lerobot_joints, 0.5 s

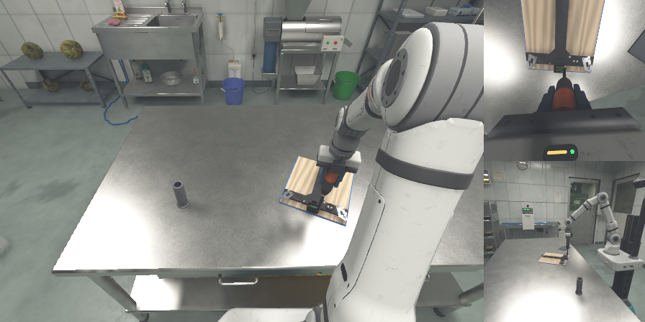R joints 16 19 115 0 46 0, 499 -121 180, 0 1 -100, -27 -96 -1, 36. Torso joints 455. Base. Head 0 43. Camera 6 151 731, 73 1 -69, 1 -100 0
{"j1.pos": 15.5, "j2.pos": 18.7, "j3.pos": 115.2, "j4.pos": 0.4, "j5.pos": 46.4, "j6.pos": -0.3, "grip.pos": 32, "t1.pos": 455.0, "forward.pos": 0.0, "left.pos": 0.0, "turn_left.pos": 0.0, "pan.pos": 0.5, "tilt.pos": 43.3}

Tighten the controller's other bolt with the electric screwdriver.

{"j1.pos": 15.4, "j2.pos": 18.9, "j3.pos": 115.4, "j4.pos": -0.1, "j5.pos": 45.9, "j6.pos": 0.2, "grip.pos": 0, "t1.pos": 454.8, "forward.pos": -0.1, "left.pos": 0.0, "turn_left.pos": 0.0, "pan.pos": 0.5, "tilt.pos": 43.3}
